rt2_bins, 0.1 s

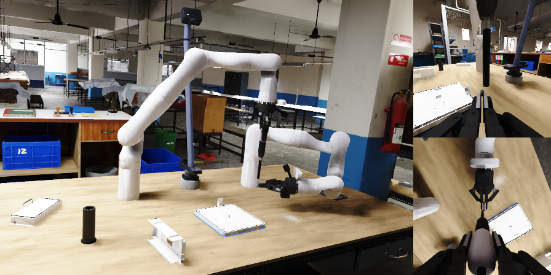R 324 172 326, -1 1 -100, 87 -50 -1, 34. L 341 188 108, -50 -87 -5, -87 50 0, 3. Camera 1456 -725 551, -86 47 -18, 47 88 8

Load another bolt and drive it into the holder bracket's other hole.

0 130 126 126 128 126 128 255 128 128 128 128 128 128 245
